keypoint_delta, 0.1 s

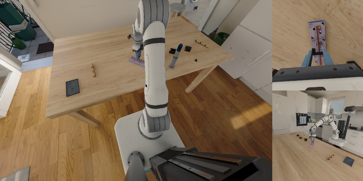R 22 558 689, 4 100 -3, 50 1 86, 33. Base. Camera 1395, 0 86 51, 100 0 0

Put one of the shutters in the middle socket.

R501503500502501504498500496
